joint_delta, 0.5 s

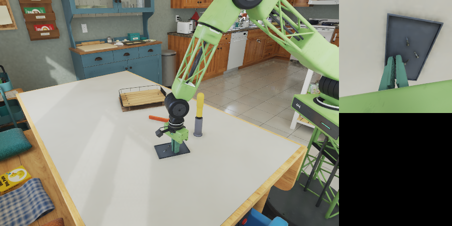R joints -10 53 104 -1 22 -27, 848 134 0, 1 -1 -100, 62 -79 1, 6. Torso joints 651. Base. Camera 902 886 600, -3 -88 -47, -100 4 -1

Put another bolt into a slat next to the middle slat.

R500496500500504500494
